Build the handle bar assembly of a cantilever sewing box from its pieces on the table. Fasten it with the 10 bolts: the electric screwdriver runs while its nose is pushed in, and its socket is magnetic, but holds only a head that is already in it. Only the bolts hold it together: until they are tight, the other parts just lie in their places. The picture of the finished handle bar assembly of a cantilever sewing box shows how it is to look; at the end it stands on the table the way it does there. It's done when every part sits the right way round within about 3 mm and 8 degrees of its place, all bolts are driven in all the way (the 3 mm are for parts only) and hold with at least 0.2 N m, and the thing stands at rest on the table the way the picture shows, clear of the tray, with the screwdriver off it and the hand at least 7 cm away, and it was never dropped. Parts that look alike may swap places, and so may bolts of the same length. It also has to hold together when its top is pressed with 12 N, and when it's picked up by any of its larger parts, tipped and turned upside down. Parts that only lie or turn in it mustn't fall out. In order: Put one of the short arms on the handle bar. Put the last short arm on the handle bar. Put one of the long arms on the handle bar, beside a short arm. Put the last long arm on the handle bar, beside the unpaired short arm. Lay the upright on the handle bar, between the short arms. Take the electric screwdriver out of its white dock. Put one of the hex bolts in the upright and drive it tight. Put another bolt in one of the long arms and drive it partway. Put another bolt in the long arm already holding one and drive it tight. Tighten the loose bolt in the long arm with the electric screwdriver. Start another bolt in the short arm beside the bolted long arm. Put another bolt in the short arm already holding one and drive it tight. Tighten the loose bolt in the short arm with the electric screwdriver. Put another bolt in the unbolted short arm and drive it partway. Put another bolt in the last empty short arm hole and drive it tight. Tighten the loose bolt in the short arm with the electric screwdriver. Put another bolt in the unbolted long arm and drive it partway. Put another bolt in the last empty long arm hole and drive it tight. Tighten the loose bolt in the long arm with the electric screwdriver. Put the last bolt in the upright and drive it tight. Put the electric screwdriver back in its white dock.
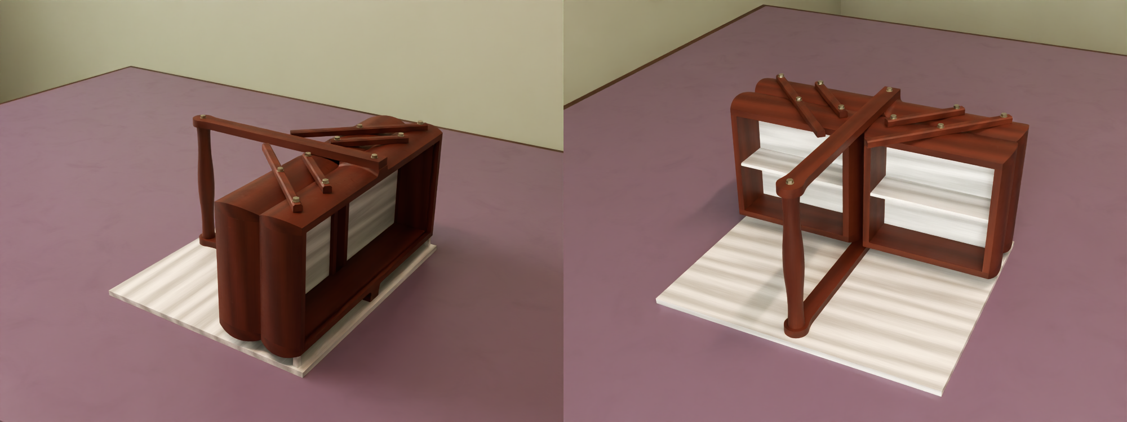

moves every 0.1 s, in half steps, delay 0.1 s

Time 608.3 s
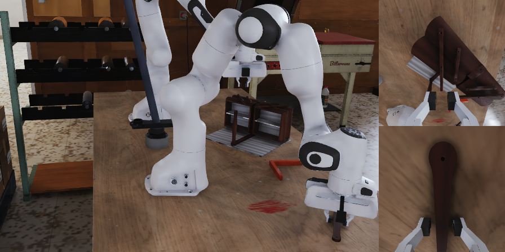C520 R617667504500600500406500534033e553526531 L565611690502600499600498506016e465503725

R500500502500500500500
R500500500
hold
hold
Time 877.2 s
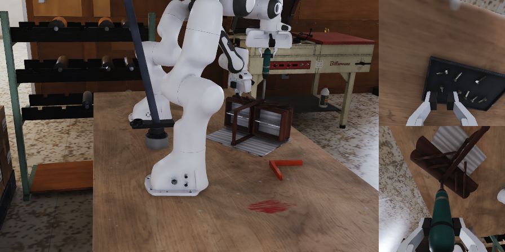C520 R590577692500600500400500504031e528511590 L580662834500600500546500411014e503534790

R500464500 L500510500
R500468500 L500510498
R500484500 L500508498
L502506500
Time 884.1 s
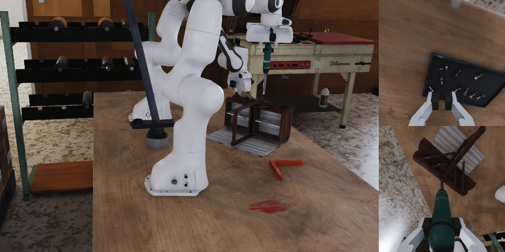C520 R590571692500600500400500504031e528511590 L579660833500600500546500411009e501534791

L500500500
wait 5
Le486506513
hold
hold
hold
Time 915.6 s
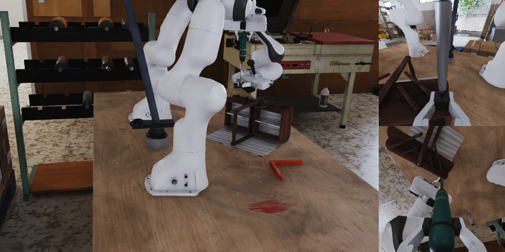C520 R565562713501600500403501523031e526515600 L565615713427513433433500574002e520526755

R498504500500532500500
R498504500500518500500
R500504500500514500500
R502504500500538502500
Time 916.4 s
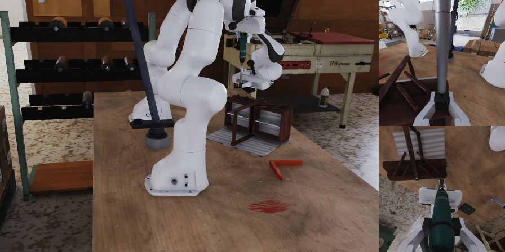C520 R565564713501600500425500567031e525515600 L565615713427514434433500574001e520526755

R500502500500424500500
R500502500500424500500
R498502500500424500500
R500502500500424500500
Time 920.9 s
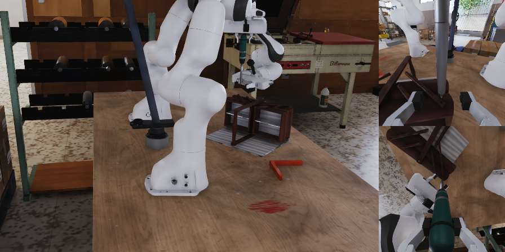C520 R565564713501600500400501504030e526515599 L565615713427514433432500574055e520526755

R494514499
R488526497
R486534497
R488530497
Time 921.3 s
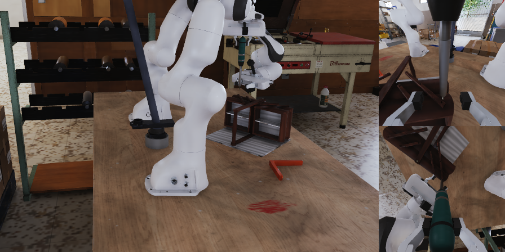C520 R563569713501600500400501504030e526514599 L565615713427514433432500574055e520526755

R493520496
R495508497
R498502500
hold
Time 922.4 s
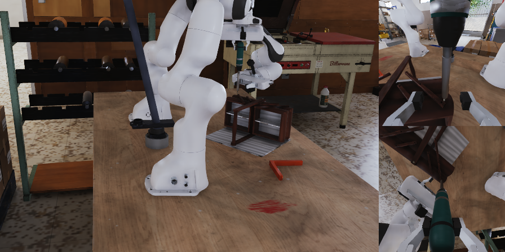C520 R562573712501600500400501504030e525514598 L565615713427514433432500574055e520526755

hold
hold
hold
hold
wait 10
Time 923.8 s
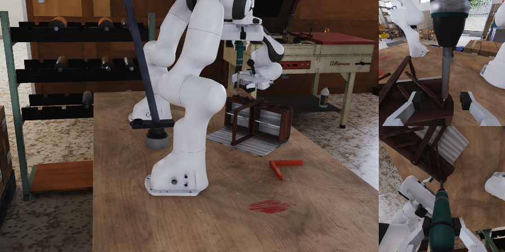C520 R562573712501600500400501504030e525514598 L565615713427514433432500574055e520526755

hold
hold
hold
hold
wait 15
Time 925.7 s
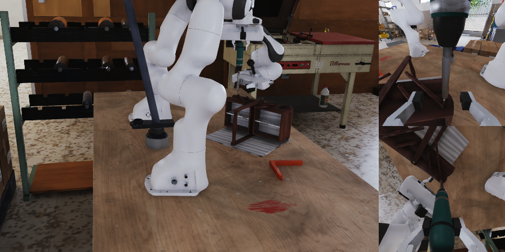C520 R562573712501600500400501504030e525514598 L565615713427514433432500574055e520526755

hold
hold
hold
hold
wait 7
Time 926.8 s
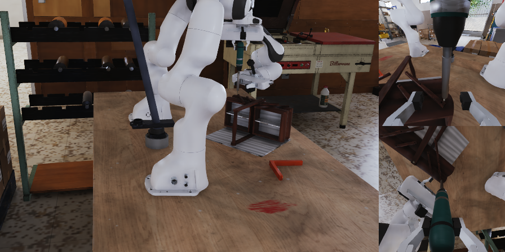C520 R562573712501600500400501504030e525514598 L565615713427514433432500574055e520526755

hold
hold
hold
hold
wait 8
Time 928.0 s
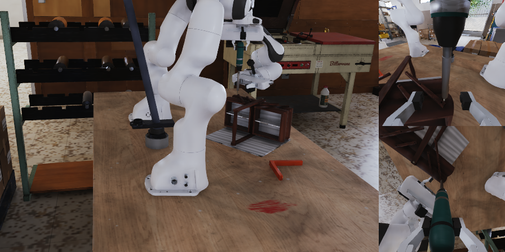C520 R562573712501600500400501504030e525514598 L565615713427514433432500574055e520526755

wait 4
R502498499
R505500497
R507500496
R505500495
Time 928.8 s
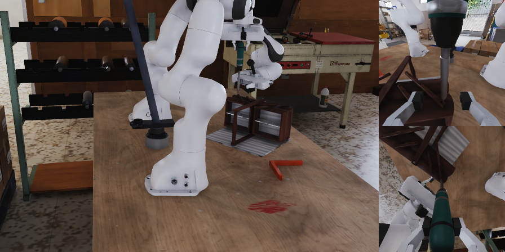C520 R563573712501600500400501504030e525513598 L565615713427514433432500574055e520526755

R503500497
R500502498
R500502500
R502502500
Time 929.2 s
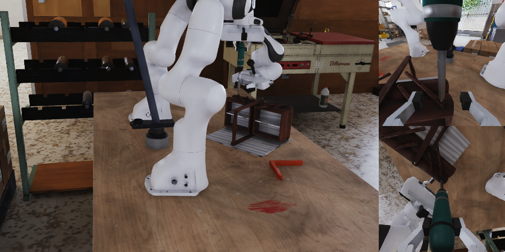C520 R563574711501600500400501504030e525513597 L565615713427514433432500574055e520526755

R500504500
R500506500
hold
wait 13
R500500500
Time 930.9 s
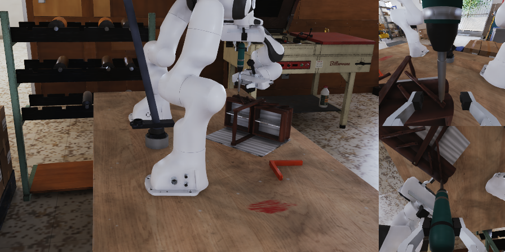C520 R563574711501600500400501504030e525513598 L565615713427514433432500574055e520526755

R500496500
R500496500
hold
hold
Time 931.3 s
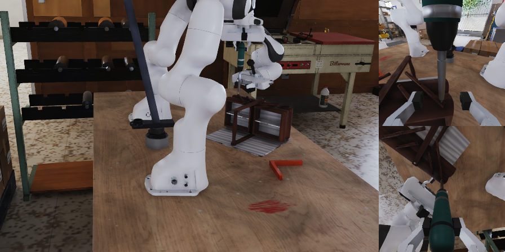C520 R563573711501600500400501504030e525513598 L565615713427514433432500574055e520526755

hold
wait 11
R502498500
hold
R502500499
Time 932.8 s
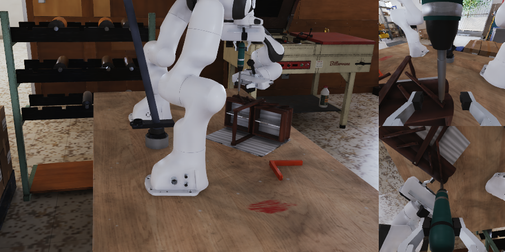C520 R563573712501600500400501504030e525513598 L565615713427514433432500574055e520526755

R500502500
R500502500
R500502500
R500504500
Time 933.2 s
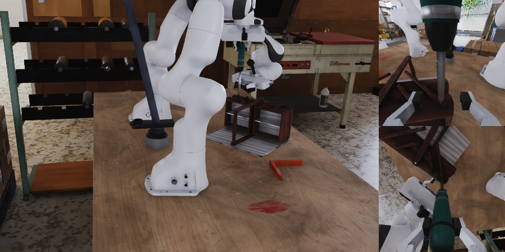C520 R564574712501600500400501504030e525513598 L565615713427514433432500574055e520526755

R500506500
hold
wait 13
R500502500
R500496500
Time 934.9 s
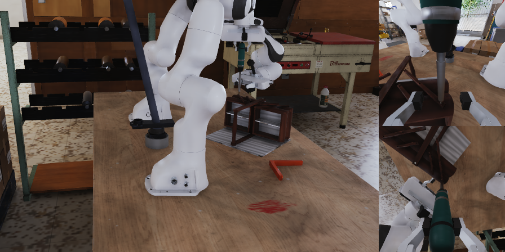C520 R564574712501600500400501504030e525513598 L565615713427514433432500574055e520526755

R500496500
hold
R500496500
hold
hold
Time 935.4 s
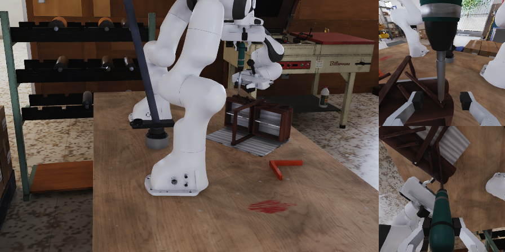C520 R564573712501600500400501504030e525513598 L565615713427514433432500574055e520526755

hold
hold
hold
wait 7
R498498500
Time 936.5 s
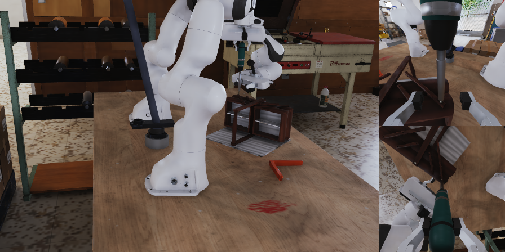C520 R564573712501600500400501504030e525513598 L565615713427514433432500574055e520526755

R498498501
R498498501
R500500500
R500502500
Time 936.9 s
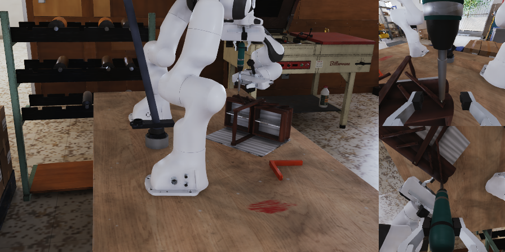C520 R563573712501600500400501504030e525513598 L565615713427514433432500574055e520526755

R500502500
R500504500
R500504500
R500502500
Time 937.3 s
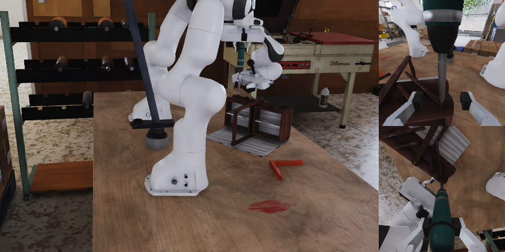C520 R563574712501600500400501504030e525513598 L565615713427514433432500574055e520526755

hold
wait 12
R500500498
hold
R500500498
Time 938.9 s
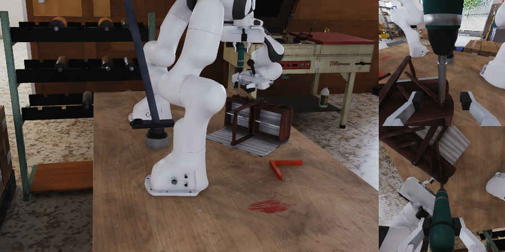C520 R563575712501600500400501504030e525513598 L565615713427514433432500574055e520526755

R500502500
hold
R500502500
R500502500
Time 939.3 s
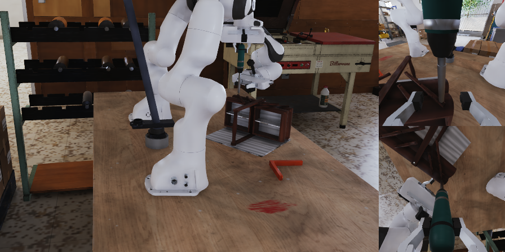C520 R563575711501600500400501504030e525513598 L565615713427514433432500574055e520526755

R500502500
R500502500
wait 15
R500498500
R500494500
hold
R502492500
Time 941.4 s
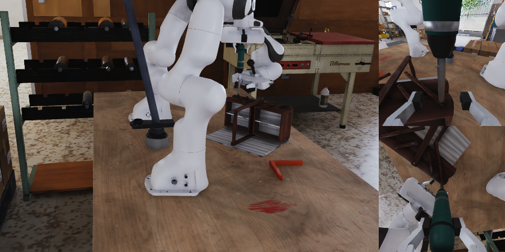C520 R563575711501600500400501504030e525513598 L565615713427514433432500574055e520526755

R502496500
hold
R500502500
R500502500
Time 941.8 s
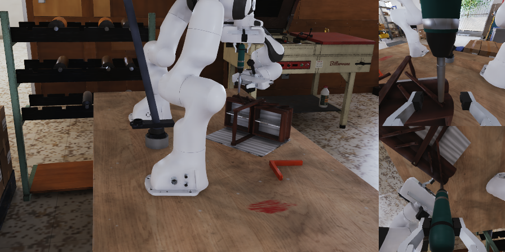C520 R563575711501600500400501504030e526513598 L565615713427514433432500574055e520526755

R500502500
R500502500
hold
hold
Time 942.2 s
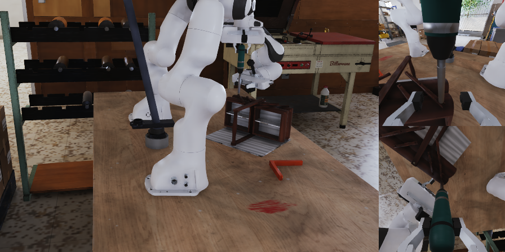C520 R563576711501600500400501504030e526513598 L565615713427514433432500574055e520526755

hold
hold
hold
hold
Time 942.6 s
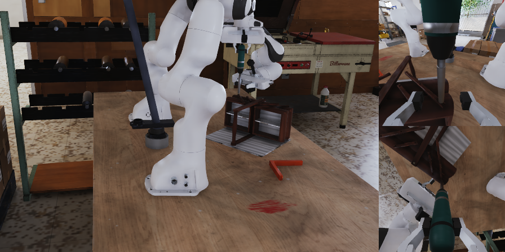C520 R563576711501600500400501504030e526513598 L565615713427514433432500574055e520526755

hold
hold
hold
hold
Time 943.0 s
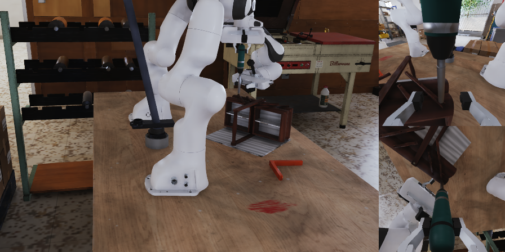C520 R563576711501600500400501504030e526513598 L565615713427514433432500574055e520526755

hold
hold
hold
hold
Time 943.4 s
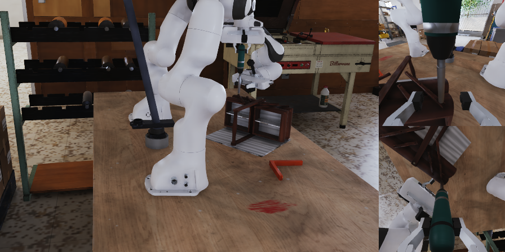C520 R563576711501600500400501504030e526513598 L565615713427514433432500574055e520526755

hold
hold
R500504500
R500506500
R500508500
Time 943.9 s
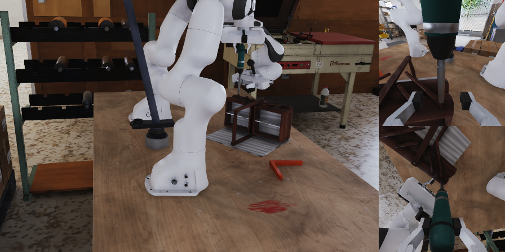C520 R563576711501600500400501504030e526513598 L565615713427514433432500574055e520526755

R500510500
R500512500
hold
R500512500
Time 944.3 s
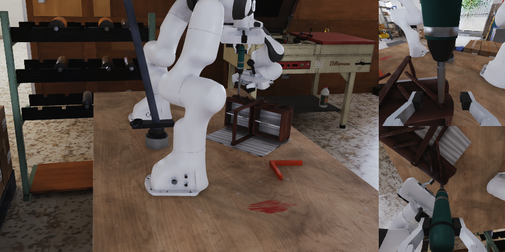C520 R563577711501600500400501504030e526514598 L565615713427514433432500574055e520526755

hold
R500512500
hold
hold
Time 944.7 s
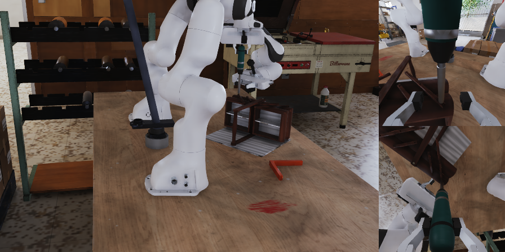C520 R563577712501600500400501504030e526514598 L565615713427514433432500574055e520526755

hold
hold
hold
hold
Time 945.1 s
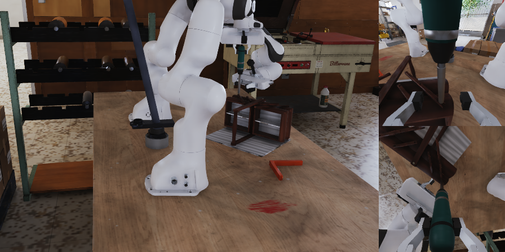C520 R563577712501600500400501504030e526514598 L565615713427514433432500574055e520526755

hold
hold
hold
hold
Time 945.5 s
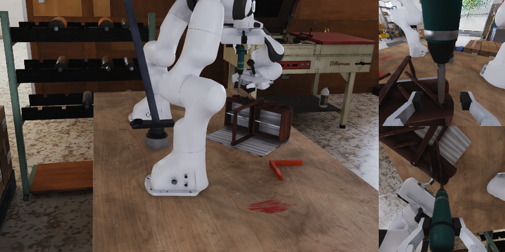C520 R563577712501600500400501504030e526514598 L565615713427514433432500574055e520526755

hold
R500504498
R500500498
R500498500
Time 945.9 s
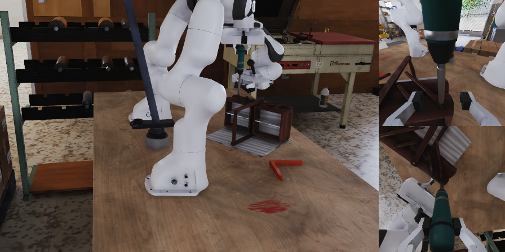C520 R563577711501600500400501504030e526514598 L565615713427514433432500574055e520526755

R500498500
R500498500
hold
hold
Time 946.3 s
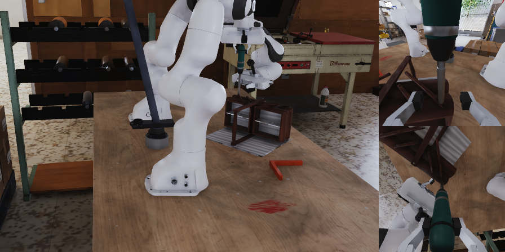C520 R563576711501600500400501504030e526513598 L565615713427514433432500574055e520526755

hold
hold
hold
hold
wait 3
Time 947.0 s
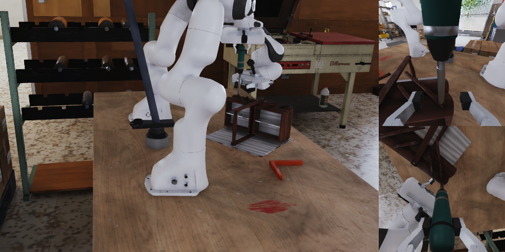C520 R563576711501600500400501504030e526513598 L565615713427514433432500574055e520526755

hold
hold
hold
hold
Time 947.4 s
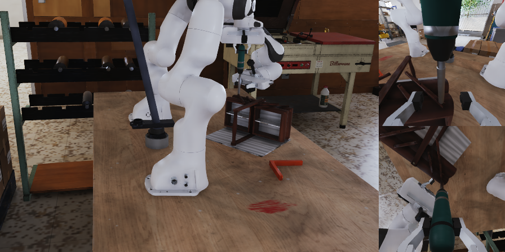C520 R563576711501600500400501504030e526513598 L565615713427514433432500574055e520526755

hold
hold
hold
hold
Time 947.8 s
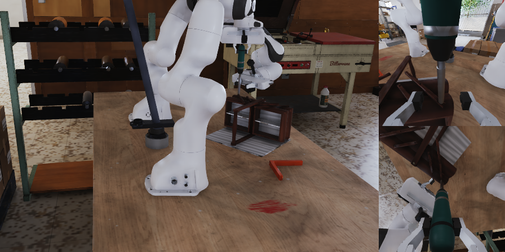C520 R563576711501600500400501504030e526513598 L565615713427514433432500574055e520526755

hold
hold
hold
L501500502
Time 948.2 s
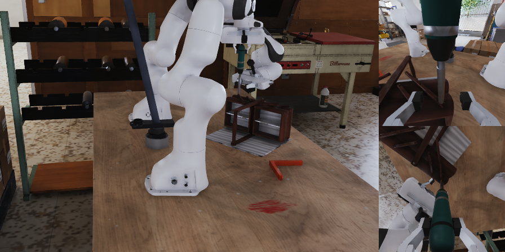C520 R563576711501600500400501504030e526513598 L565615713427514433432500574055e520526755

R500492500 L507498506
R500486500 L514496512
R500476500 L526490527
R502468500 L538486545499502498500
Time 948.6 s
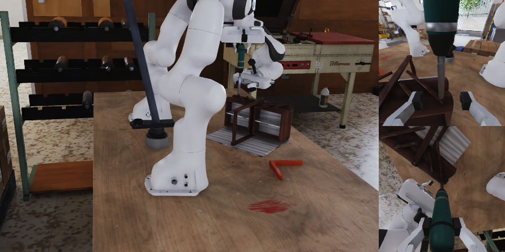C520 R563575711501600500400501504030e526513598 L567614715427514433432500574055e520527756

R501472502 L538496563492504483500
R500482502 L527512575484506467500
R500492502 L512522575476510455500
L504522565474514446500
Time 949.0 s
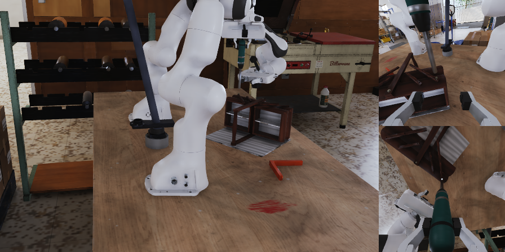C520 R564570712501600500400501504030e525513598 L574615729428520434436517575055e522530760

R500498498 L501522554473518444500
L501522552473520444500
L499524551474522446500
L499522551476522447500
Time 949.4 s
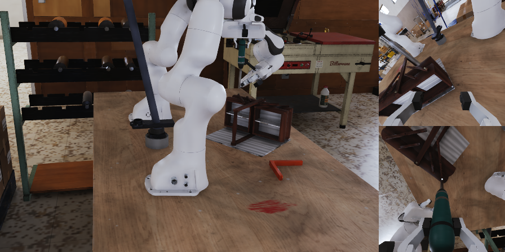C520 R564570712501600500400501504030e525513598 L574619741431536437461555574055e519529764

R500498500 L499522551476524447500
L501522554478528447500
L501524554480530448500
L503522552480532448460
